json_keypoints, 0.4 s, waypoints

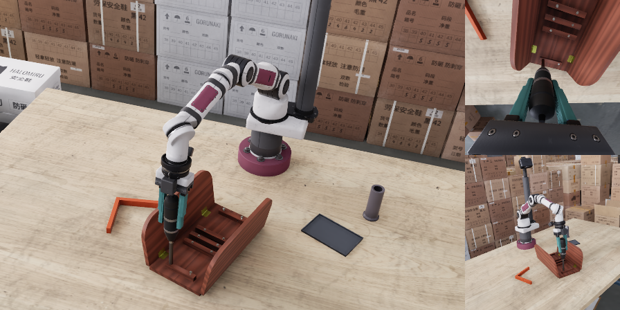R 555 -127 181, 13 -2 -99, 14 99 -1, 37. Camera 1606 226 1195, -79 -16 -59, -25 97 7
{"arm": {"points": [539.4, -124.7, 300.2, 550.6, -155.7, 181.3, 558.4, -99.2, 181.0]}}

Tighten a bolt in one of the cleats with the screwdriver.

{"arm": {"points": [538.8, -125.7, 295.1, 551.3, -151.1, 176.1, 557.7, -103.9, 176.2]}}
